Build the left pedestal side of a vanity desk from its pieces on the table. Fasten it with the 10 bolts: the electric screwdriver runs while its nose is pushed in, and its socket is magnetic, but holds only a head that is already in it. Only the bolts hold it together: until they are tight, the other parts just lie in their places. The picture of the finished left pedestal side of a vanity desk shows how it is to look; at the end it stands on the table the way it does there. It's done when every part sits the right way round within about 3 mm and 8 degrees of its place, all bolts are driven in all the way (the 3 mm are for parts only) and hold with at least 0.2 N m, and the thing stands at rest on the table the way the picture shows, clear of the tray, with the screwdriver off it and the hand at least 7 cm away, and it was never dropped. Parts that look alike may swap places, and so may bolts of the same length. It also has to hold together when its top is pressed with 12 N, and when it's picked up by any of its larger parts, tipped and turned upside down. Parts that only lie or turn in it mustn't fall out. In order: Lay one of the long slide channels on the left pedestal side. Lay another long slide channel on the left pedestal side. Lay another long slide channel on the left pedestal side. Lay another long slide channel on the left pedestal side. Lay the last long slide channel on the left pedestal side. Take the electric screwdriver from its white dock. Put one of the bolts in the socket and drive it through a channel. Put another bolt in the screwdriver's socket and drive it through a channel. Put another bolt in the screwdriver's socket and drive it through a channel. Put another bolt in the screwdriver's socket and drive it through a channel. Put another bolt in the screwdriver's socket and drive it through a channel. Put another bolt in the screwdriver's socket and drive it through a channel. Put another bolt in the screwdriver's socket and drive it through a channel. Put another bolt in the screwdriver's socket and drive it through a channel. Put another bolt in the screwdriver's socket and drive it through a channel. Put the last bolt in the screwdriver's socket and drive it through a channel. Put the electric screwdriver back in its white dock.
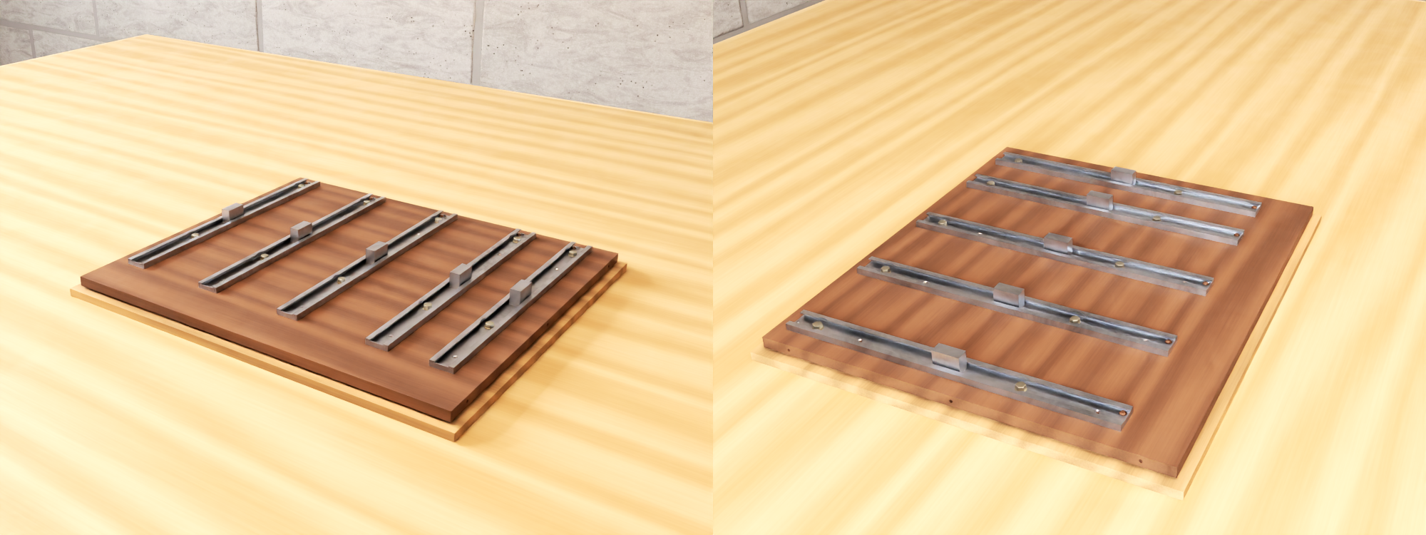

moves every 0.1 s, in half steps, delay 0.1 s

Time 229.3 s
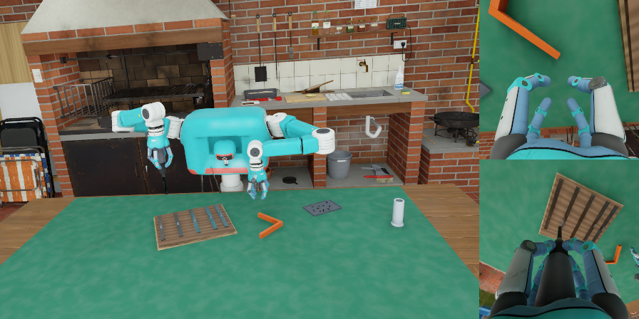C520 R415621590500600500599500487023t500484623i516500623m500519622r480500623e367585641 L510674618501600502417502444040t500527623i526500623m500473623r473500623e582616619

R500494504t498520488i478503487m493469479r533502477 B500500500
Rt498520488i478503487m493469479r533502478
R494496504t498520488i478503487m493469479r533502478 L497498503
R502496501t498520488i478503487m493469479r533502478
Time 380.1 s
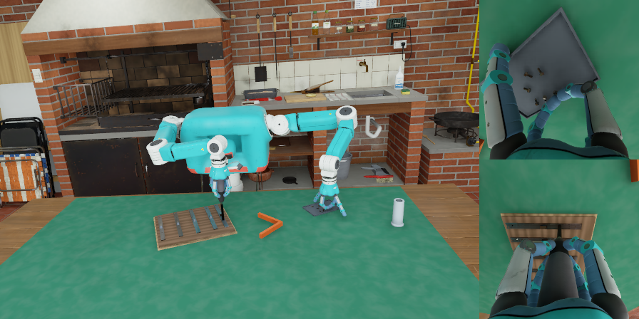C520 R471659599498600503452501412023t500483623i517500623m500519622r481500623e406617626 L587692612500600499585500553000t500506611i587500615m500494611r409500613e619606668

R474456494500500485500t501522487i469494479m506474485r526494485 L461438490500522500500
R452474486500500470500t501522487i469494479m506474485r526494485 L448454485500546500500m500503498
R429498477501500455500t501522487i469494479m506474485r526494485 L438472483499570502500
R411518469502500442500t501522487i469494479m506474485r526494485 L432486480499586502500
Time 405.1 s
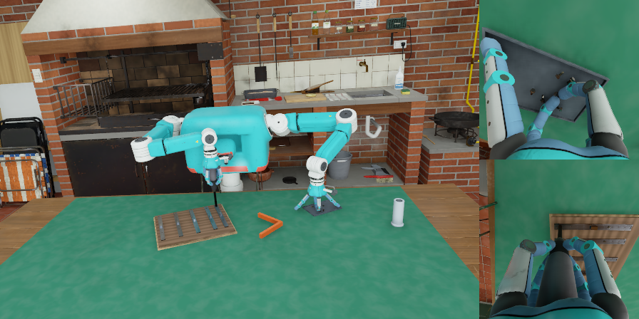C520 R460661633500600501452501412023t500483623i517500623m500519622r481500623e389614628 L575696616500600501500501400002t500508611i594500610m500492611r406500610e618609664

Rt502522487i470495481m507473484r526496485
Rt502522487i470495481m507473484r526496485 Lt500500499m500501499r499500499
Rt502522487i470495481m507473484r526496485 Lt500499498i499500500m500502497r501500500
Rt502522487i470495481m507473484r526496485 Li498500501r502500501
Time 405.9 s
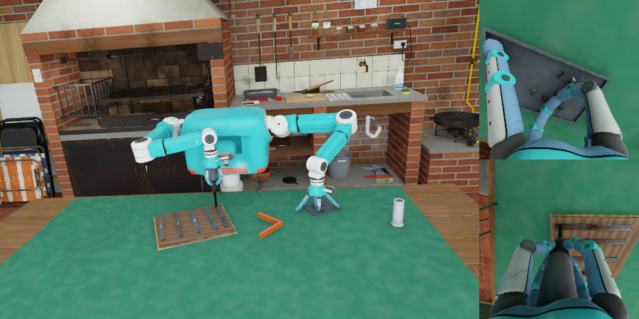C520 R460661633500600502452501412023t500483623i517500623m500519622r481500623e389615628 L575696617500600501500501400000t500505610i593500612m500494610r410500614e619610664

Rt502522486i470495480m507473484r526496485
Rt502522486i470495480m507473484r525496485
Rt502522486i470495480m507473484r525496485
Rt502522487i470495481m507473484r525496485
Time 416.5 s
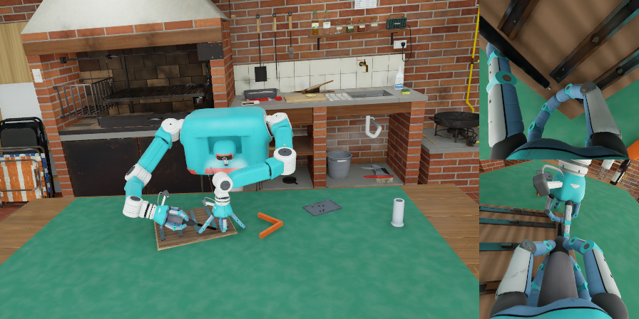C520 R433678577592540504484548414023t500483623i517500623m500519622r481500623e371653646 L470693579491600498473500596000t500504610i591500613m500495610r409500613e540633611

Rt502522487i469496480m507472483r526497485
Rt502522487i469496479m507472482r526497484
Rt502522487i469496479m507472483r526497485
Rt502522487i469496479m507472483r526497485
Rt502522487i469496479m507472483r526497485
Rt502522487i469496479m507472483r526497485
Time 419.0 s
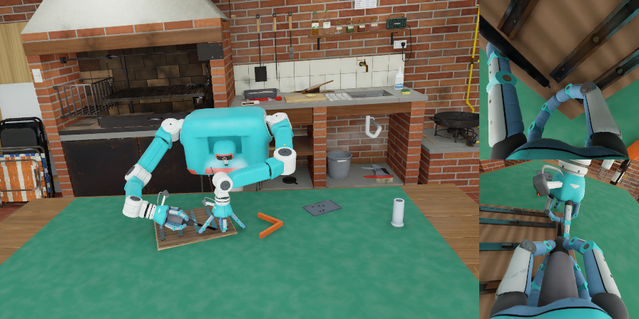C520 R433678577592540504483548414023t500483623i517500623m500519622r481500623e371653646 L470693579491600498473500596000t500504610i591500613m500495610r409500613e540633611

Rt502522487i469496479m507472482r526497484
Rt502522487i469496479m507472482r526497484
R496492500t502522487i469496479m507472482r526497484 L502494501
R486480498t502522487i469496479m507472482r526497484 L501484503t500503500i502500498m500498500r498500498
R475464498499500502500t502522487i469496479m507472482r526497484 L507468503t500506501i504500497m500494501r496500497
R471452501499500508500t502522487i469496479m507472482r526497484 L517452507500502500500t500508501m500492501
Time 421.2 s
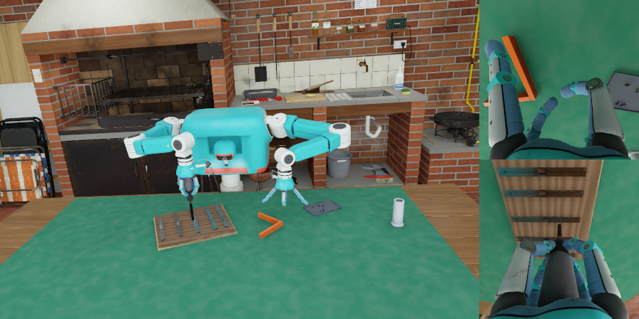C520 R439652590499600503452502412023t500483623i517500623m500519622r481500623e382610630 L540680606497600499522502597012t500513611i592500612m500487611r408500612e605616639

Rt502522487i469496479m507472483r526497485 L597498538501522498500
Rt502522487i469496479m507472483r526497485 L593498537500520496500
Rt502522487i469496479m507472482r526497485 L585502535500520496500
Rt502522487i469496479m507472482r526497485 L578512532501516498500
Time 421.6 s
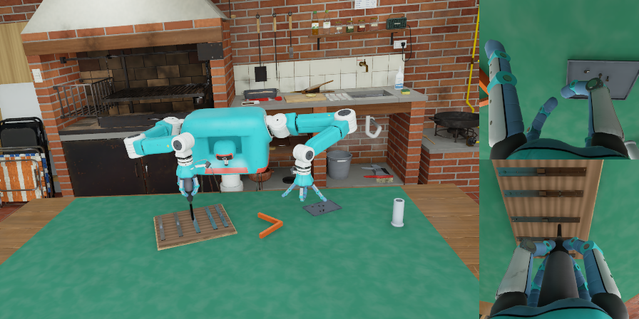C520 R439652590499600503452502412023t500483623i517500623m500519622r481500623e381610630 L562680614499600499538501593012t500513611i592500612m500487611r408500612e616605658

Rt502522487i469496479m507472482r526497485 L566522528501512498500
Rt502522487i469496479m507472483r526497485 L550534521501508498500
Rt502522487i469496479m507472483r526497485 L532538516
Rt502522487i469496479m507472482r526497485 L520530510
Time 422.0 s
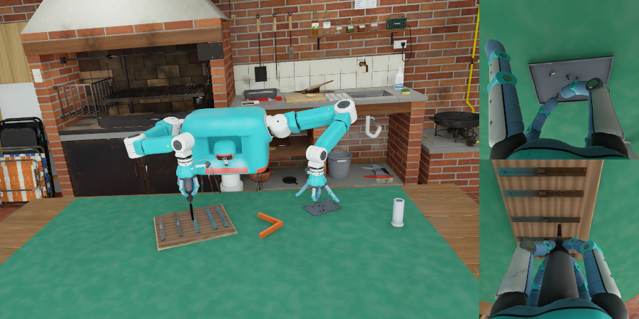C520 R439652590499600503452502412023t500483623i517500623m500519622r481500623e381610630 L576686619501600500547500588012t500513611i592500612m500487611r408500612e618599668

Rt502522487i469496479m507472482r526497485 L510518506
R501494503t502522487i469496479m507472482r526497485 L503506503
Rt502522487i469496479m507472482r526497485
Rt502522487i469496479m507472482r526497485
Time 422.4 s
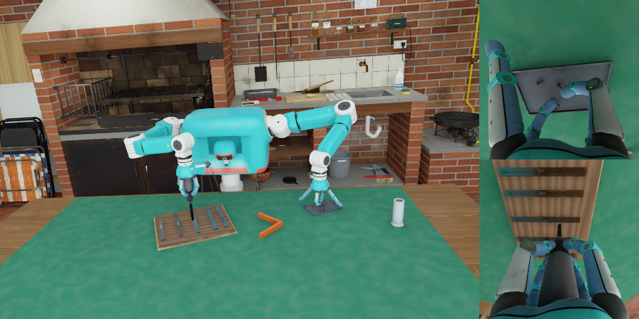C520 R439652590499600503452502412023t500483623i517500623m500519622r481500623e381610630 L579691621501600500547500588012t500513611i592500612m500487611r408500612e618600668

Rt502522487i469496479m507472482r526497485
Rt502522487i469496478m507472482r526497484
Rt502522487i469496478m507472482r526497484
Rt502522487i469496479m507472482r526497485
Rt502522487i469496479m507472482r526497485
Rt502522487i469496479m507472482r526497485
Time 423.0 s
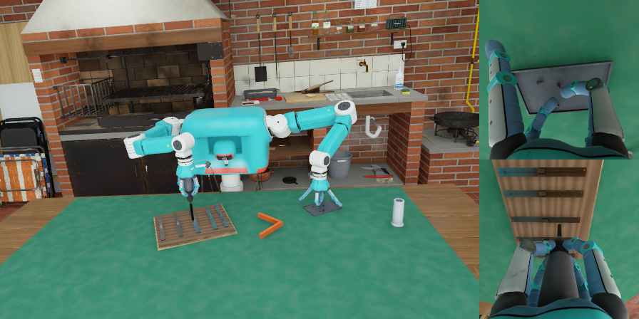C520 R439652590499600503452502412023t500483623i517500623m500519622r481500623e381610630 L579691620501600500547500588012t500513611i592500612m500487611r408500612e618600668

Rt502522487i469496478m507472482r526497484
Rt502522487i469496478m507472482r526497484
Rt502522487i469496479m507472482r526497485
Rt502522487i469496479m507472482r526497485
Rt502522487i469496479m507472482r526497485
Rt502522487i469496478m507472482r526497484
R501496503t502522487i469496478m507472482r526497484
R507504503t502522487i469496479m507472482r526497485
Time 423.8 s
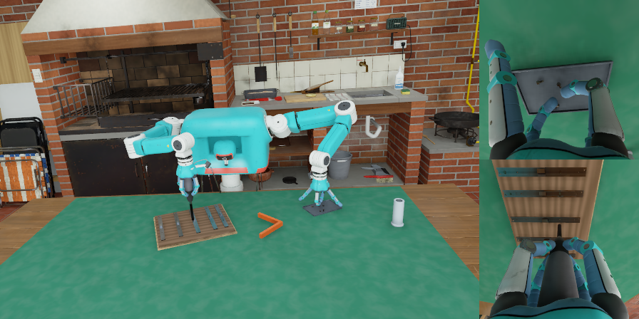C520 R439652590499600503452502412023t500483623i517500623m500519622r481500623e382610630 L579691620501600500547500588012t500513611i592500612m500487611r408500612e618600668

R513512505t502522487i469496479m507472482r526497485
R511514505t502522487i469496479m507472482r526497485
R505512504t502522487i469496479m507472483r526497485
Rt502522487i469496479m507472483r526497485
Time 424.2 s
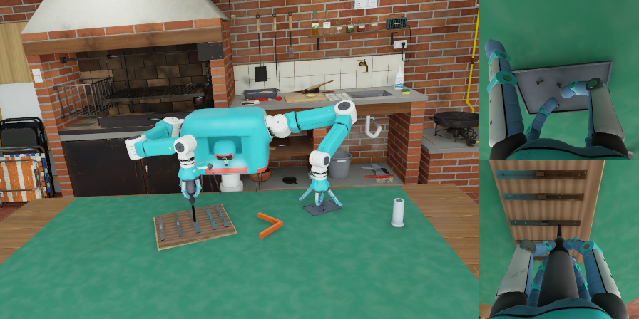C520 R441655590499600503452502412023t500483623i517500623m500519622r481500623e383612629 L579691620501600500547500588012t500513611i592500612m500487611r408500612e618600668

Rt502522487i469496479m507472483r526497485
Rt502522487i469496478m507472482r526497485
Rt502522487i469496478m507472482r526497485
Rt502522487i469496478m507472482r526497484
Rt502522488i469496479m507472483r526497485
R501498503t502522487i469496479m507472482r526497485
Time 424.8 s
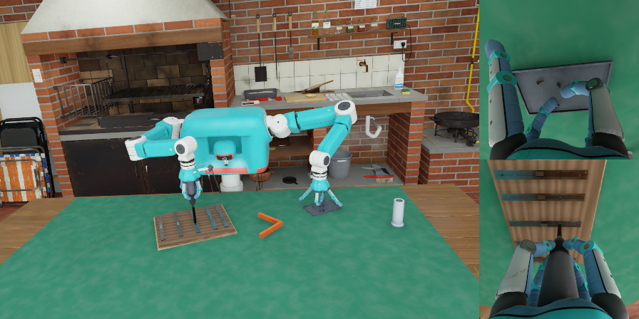C520 R441656590499600503452502412023t500483623i517500623m500519622r481500623e382613629 L579691620501600500547500588012t500513611i592500612m500487611r408500612e618600668

R504502502t502522487i469496479m507472483r526497485
R504508502t502522486i469496478m507472482r526497484
R502514501t502522486i469496478m507472482r526497484
R499518502t502521487i469496479m507472483r526497485
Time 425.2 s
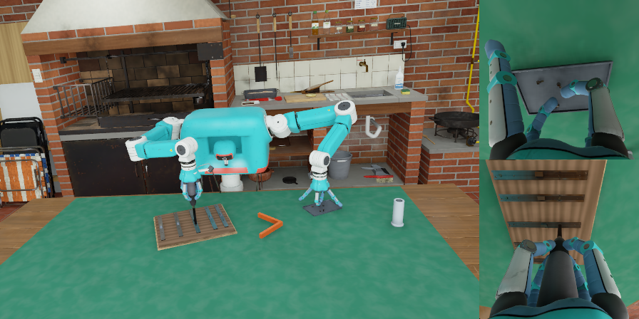C520 R442657590499600502452502412023t500483623i517500623m500519622r481500623e383613629 L579691620501600500547500588012t500513611i592500612m500487611r408500612e618600668

Rt502521488i470496480m507472483r526497485
R497508503t502521488i470496480m507472483r526497486
Rt502521488i470496480m507472483r526497486
R498502504t502521487i470496479m507472482r526497485
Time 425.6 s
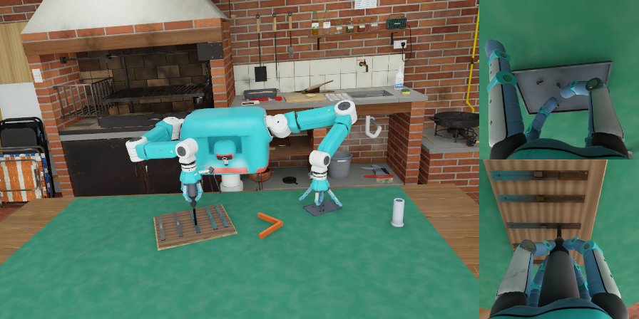C520 R442659590499600502452501412023t500483623i517500623m500519622r481500623e383615629 L579691621501600500547500588012t500513611i592500612m500487611r408500612e618600668

R498504504t502521488i469496479m507472483r526497485
R497506501t502521488i469496479m507472483r526497485
R497508501t502521487i470496479m507472483r526497485
Rt502521488i470496480m507472483r526497485
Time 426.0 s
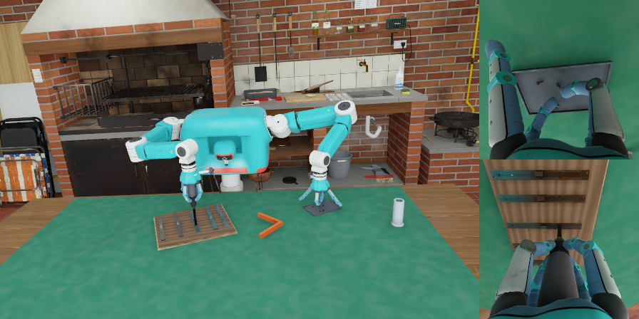C520 R442659590499600502452502412023t500483623i517500623m500519622r481500623e382615629 L579691621501600500547500588012t500513611i592500612m500487611r408500612e618600668

Rt502521488i470496480m507472483r526497485
Rt502521488i470496480m507472483r526497485
Rt502521487i470496479m507472483r526497485
Rt502521487i470496479m507472483r526497485
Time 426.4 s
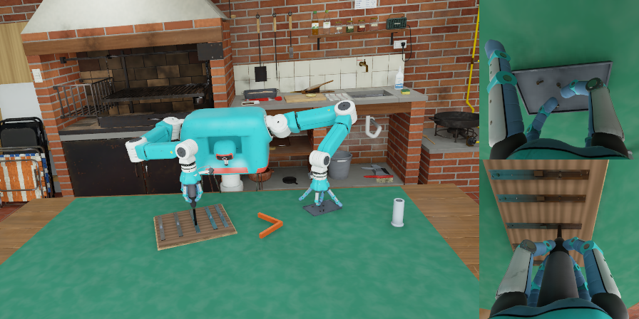C520 R442660591499600502452502412023t500483623i517500623m500519622r481500623e382615630 L579691621501600500547500588012t500513611i592500612m500487611r408500612e618600668

R497506501t502521487i470496479m507472483r526497485e506536500
Rt502521488i470496480m507472483r526497485
R499508502t502521488i470496480m507472483r526497485
Rt502521488i470496480m507472483r526497485
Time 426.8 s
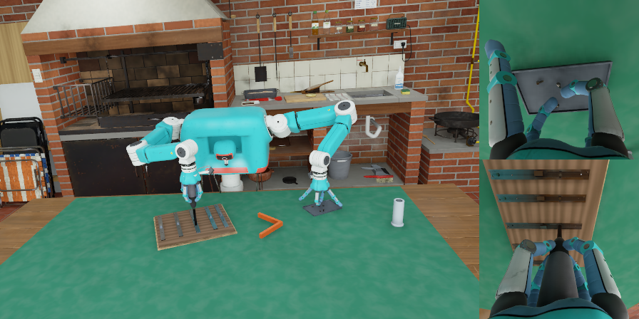C520 R442660590499600502452502412023t500483623i517500623m500519622r481500623e383619630 L579691621501600500547500588012t500513611i592500612m500487611r408500612e618600668

R499508502t502521488i470496480m507472483r526497485
Rt502521487i470496479m507472483r526497485
Rt502521487i470496479m507472483r526497485
Rt502521487i470496479m507472483r526497485
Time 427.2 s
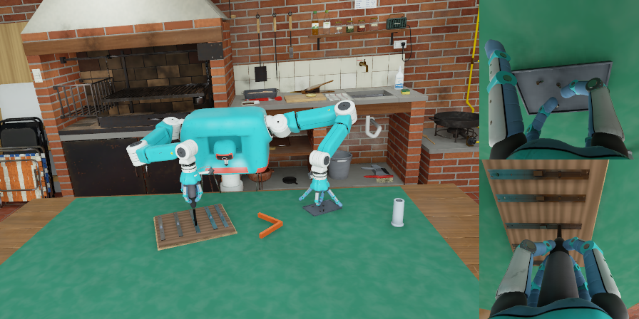C520 R442660590499600502452501412023t500483623i517500623m500519622r481500623e383619630 L579691621501600500547500588012t500513611i592500612m500487611r408500612e618600668

R499508502t502521488i470496480m507472483r526497485 L502498501500504500500
Rt502521488i470496480m507472483r526497485 L501504503500514500500
Rt502521487i470496479m507472483r526497485 L500508504499522502500
Rt502521487i470496479m507472483r526497485 L500510504499520502500
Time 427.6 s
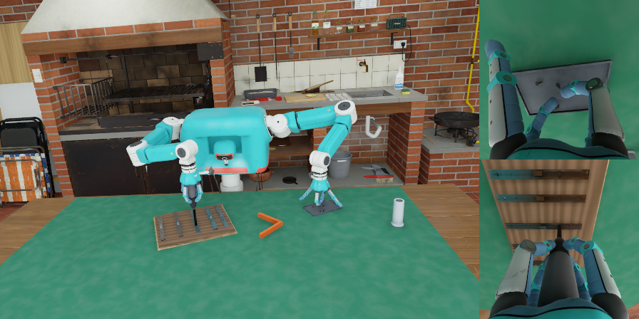C520 R442660590499600502452501412023t500483623i517500623m500519622r481500623e383619630 L579691621501600500551500586012t500513611i592500612m500487611r408500612e618600668

R497508501t502521487i470496479m507472483r526497485 L500508504
Rt502521487i470496479m507472483r526497485 L498508504
Rt502521487i470496479m507472483r526497485 L499506502
R498508504t502521488i470496480m507472483r526497485 L500506500
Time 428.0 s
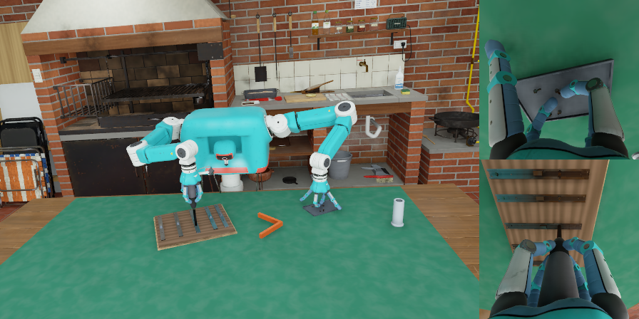C520 R442660590499600502452501412023t500483623i517500623m500519622r481500623e383619630 L579694622500600499558501581012t500513611i592500612m500487611r408500612e619601668

Rt502521488i470496480m507472483r526497485 L502506501
Rt502521487i470496479m507472483r526497485 L502504501
R497508501t502521487i470496479m507473483r526497485 L502504501
Rt502521487i470496479m507473483r526497485 L500498500
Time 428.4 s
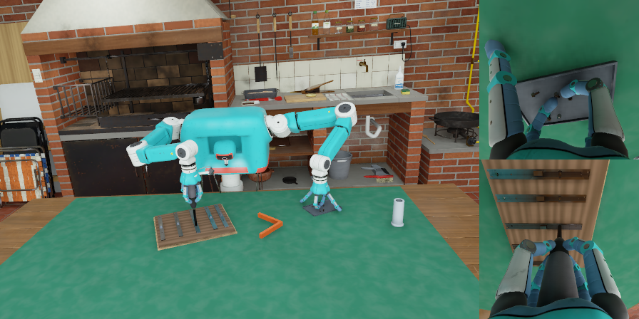C520 R442660591499600502452501412023t500483623i517500623m500519622r481500623e383619630 L579696622500600499558501581012t500513611i592500612m500488611r408500612e619602667

Rt502521487i470496479m507473483r526497485
Rt502521487i470496479m507473483r526497485
Rt502521488i470496480m507473484r526497485 Lt500500501m500499501
Rt502521488i470496480m507473484r526497485
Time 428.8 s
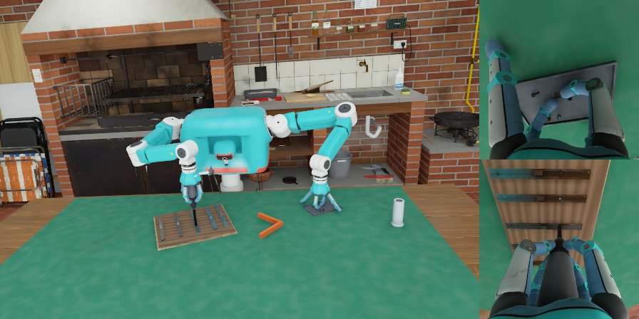C520 R442660591499600502452501412023t500483623i517500623m500519622r481500623e383619630 L579696622500600499558501581011t500512610i592500612m500488611r408500612e619602667

Rt502521488i470496480m507473484r526497485
Rt502521487i470496479m507473483r526497485 Lt500501501
Rt502521487i470496479m507473483r526497485 Lt500498501m500502501
Rt502521488i470496480m507473484r526497485 Lt500496500m500504500
R499508502t502521488i470496480m507473484r526497485 Lt500495500m500505500
Rt502521488i470496480m507473484r526497485 L500500500t500495500m500505500
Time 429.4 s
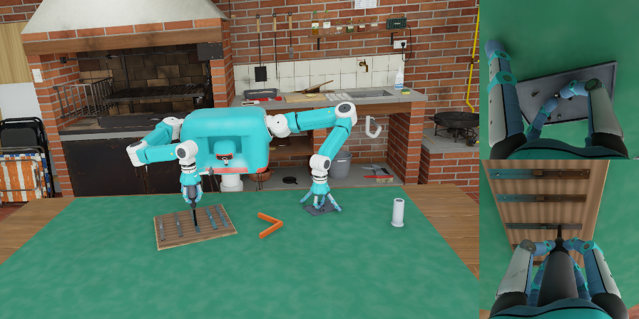C520 R442660591499600502452501412023t500483623i517500623m500519622r481500623e383619630 L579696622500600499558501581008t500511611i592500612m500489611r408500612e619602667

Rt502521488i470496480m507473484r526497485 Lt500495500m500505500
Rt502521488i470496480m507473484r526497485 Lt500496500m500504500
Rt502521488i470496480m507473484r526497485 L502500501t500500499m500501500
Rt502521488i470496480m507473484r526497485 Lt500499499i502500498m500503498r498500498
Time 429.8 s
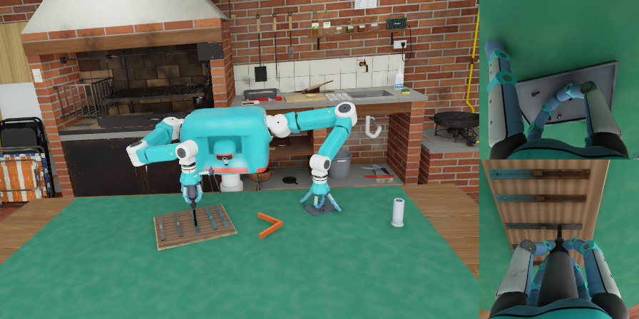C520 R442660591499600502452501412023t500483623i517500623m500519622r481500623e383619630 L579696622500600499558501581000t500505611i592500612m500494611r408500612e619602667

Rt502521488i470496480m507473484r526497485 Li501500499r499500500
Rt502521488i470496480m507473484r526497485 Lt500498499i501500500
Rt502521488i470496480m507473484r526497485 Lr501500500
Rt502521488i470496480m507473484r526497485 Li501500499r502500501
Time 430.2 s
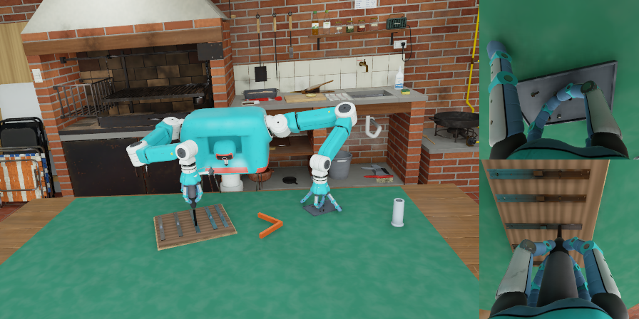C520 R442660591499600502452501412023t500483623i517500623m500519622r481500623e383619630 L579696622500600499558501581000t500505610i591500613m500494611r408500612e619602667

Rt502521488i470496480m507473484r526497485 Li499500501r504500503
Rt502521488i470496480m507473484r526497485 Li497500502r504500503e503510503
Rt502521488i470496480m507473484r526497485
Rt502521488i470496480m507473484r526497485 Li499500501
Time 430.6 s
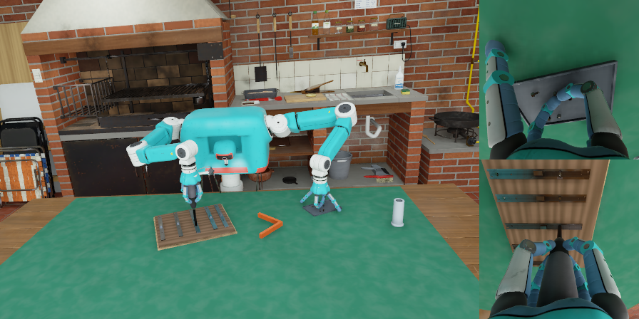C520 R442660591499600502452501412023t500483623i517500623m500519622r481500623e383619630 L579696621500600499558501581000t500505610i591500613m500494611r410500614e619603668

R498510499t502522487i470496480m507473484r526497485 Li498500501
Rt502522487i470496480m507473484r526497485
R499508502t502521487i470496480m507473484r526497485 Li499500501
Rt502521488i470496480m507473484r526497485 Li497500502
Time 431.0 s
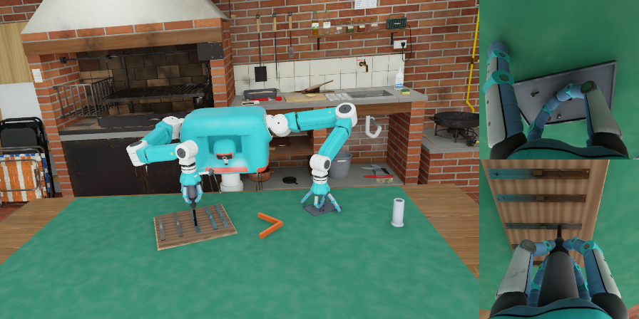C520 R442661590499600502452501412023t500483623i517500623m500519622r481500623e383619630 L579696622500600499558501581000t500505610i589500614m500494611r411500614e619603668

Rt502521488i470496480m507473484r526497485
Rt502522488i470496480m507473484r526497485 Li499500500
Rt502522487i470496480m507473484r526497485 Li498500501
Rt502522487i470496480m507473484r526497485
Rt502522487i470496480m507473484r526497485
Rt502522487i470496480m507473484r526497485
Rt502522487i470496480m507473484r526497485
Rt502522487i470496480m507473484r526497485
Rt502522487i470496480m507473484r526497485
Rt502522487i470496480m507473484r526497485
Rt502522487i470496480m507473484r526497485
Rt502522487i470496480m507473484r526497485
Rt502522487i470496480m507473484r526497485
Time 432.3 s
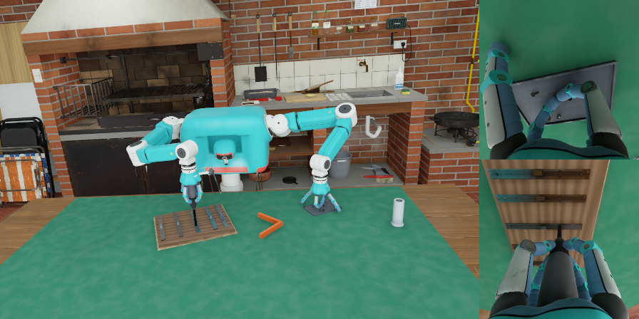C520 R442660591499600502452501412023t500483623i517500623m500519622r481500623e383619630 L579696622500600499558501581000t500505610i589500614m500494611r411500614e619603668

Rt502522487i470496480m507473484r526497485
Rt502522487i470496480m507473484r526497485
Rt502522487i470496480m507473484r526497485
Rt502522487i470496480m507473484r526497485
Rt502522487i470496480m507473484r526497485
Rt502522487i470496480m507473484r526497485
Rt502522487i470496480m507473484r526497485
Rt502522487i470496480m507473484r526497485
R499504502t502522487i470496480m507473484r526497485 L498492499
R499498502t502522487i470496480m507473484r526497485 L496482500
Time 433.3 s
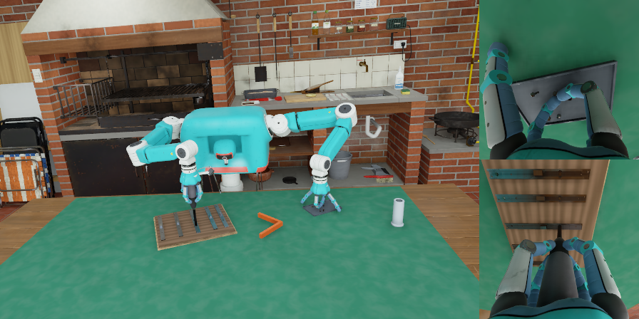C520 R442660591499600502452501412023t500483623i517500623m500519622r481500623e383619630 L579696622500600499558501581000t500505610i588500614m500494611r411500614e619603668

R499484502t502522487i470496480m507473484r526497485 L491462496
R499468502t502522487i470496480m507473484r526497485e496470498 L485442494r501500501
R492458499499500491500t502523486i469496479m507473484r526497485 L473436491500498500500
R484456496500500478500t502523486i469496479m507473484r526497485 L454438490500494500500
